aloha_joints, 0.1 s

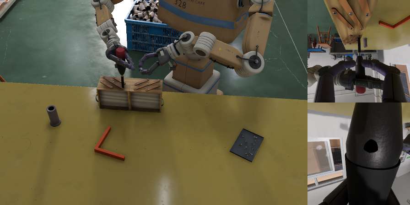R joints 58 34 -74 90 5 2 -27, 572 -34 1056, 60 80 4, -80 60 1, 0, tips 0 24 143, 0 31 158. L joints 53 19 -54 108 -48 -42 -12, 475 -36 988, 55 -66 -50, 77 64 0, 12, tips 0 14 130, 0 -14 130. Torso joints 496. Base. Camera 1282 576 1781, -60 -39 -70, -56 83 1
[0.930, 0.328, -0.949, 1.882, -0.836, -0.740, -0.201, 0.09, 0.000, 0.014, 0.130, 0.000, -0.014, 0.130, 1.008, 0.586, -1.287, 1.570, 0.089, 0.043, -0.469, 0.00, 0.000, 0.024, 0.143, 0.000, 0.031, 0.158, 0.496, 0.000, 0.000, 0.000]

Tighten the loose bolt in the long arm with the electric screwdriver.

[0.930, 0.328, -0.949, 1.881, -0.835, -0.739, -0.202, 0.09, 0.000, 0.014, 0.130, 0.000, -0.013, 0.130, 0.998, 0.582, -1.288, 1.560, 0.098, 0.052, -0.477, 0.00, 0.004, 0.060, 0.105, -0.003, -0.031, 0.136, 0.496, 0.000, 0.000, 0.000]
